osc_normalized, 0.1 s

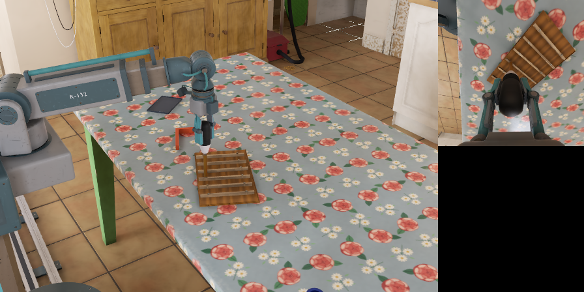R 536 -187 166, 0 0 -100, 96 28 0, 36. Base. Camera -124 -1386 914, 44 75 -50, 86 -52 -2

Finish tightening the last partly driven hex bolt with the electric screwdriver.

[0.000, 0.000, 0.000, 0.000, 0.000, 0.000, 0.58, 0.000, 0.000, 0.000]
